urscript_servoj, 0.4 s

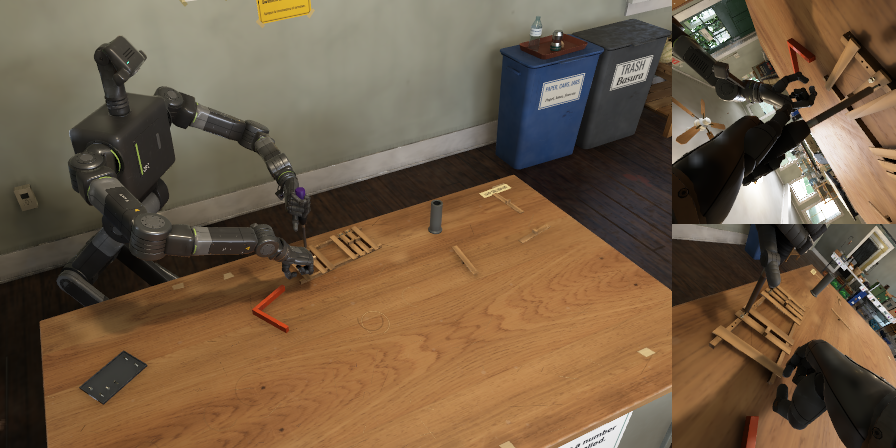R joints 83 34 -103 73 97 -34 -15, 594 -137 800, 0 0 -100, 66 75 0, 4, tips 18 34 106, 18 60 108, 7 44 74, -10 40 66, -21 39 59. L joints 55 30 -62 95 -138 23 113, 614 6 936, 95 -16 -26, 19 98 7, 0, tips 65 -96 79, 21 -30 76, 5 -27 64, -11 -26 61, -29 -45 74. Torso joints 273. Base. Camera 1118 -1407 2001, -24 77 -59, 96 27 -5
servoj([1.4548, 0.5974, -1.7909, 1.2670, 1.6932, -0.5932, -0.2657]) # right
rq_move(246) # right
set_thumb([0.018, 0.034, 0.106]) # right
set_index([0.018, 0.060, 0.108]) # right
set_middle([0.007, 0.044, 0.074]) # right
set_ring([-0.010, 0.040, 0.066]) # right
set_little([-0.021, 0.039, 0.059]) # right
servoj([0.9600, 0.5306, -1.0853, 1.6624, -2.4096, 0.4086, 1.9656]) # left
rq_move(255) # left
set_thumb([0.065, -0.096, 0.079]) # left
set_index([0.021, -0.030, 0.076]) # left
set_middle([0.005, -0.027, 0.064]) # left
set_ring([-0.011, -0.026, 0.061]) # left
set_little([-0.029, -0.045, 0.074]) # left
set_torso([0.273])
set_base([0.000, 0.000, 0.0000])

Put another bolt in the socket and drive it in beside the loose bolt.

rq_move(245) # right
servoj([0.9590, 0.5293, -1.0885, 1.6563, -2.4042, 0.4059, 1.9613]) # left
set_thumb([0.064, -0.096, 0.080]) # left
set_index([0.021, -0.031, 0.073]) # left
set_middle([0.005, -0.029, 0.062]) # left
set_ring([-0.011, -0.028, 0.060]) # left
set_base([0.000, 0.000, 0.0003])
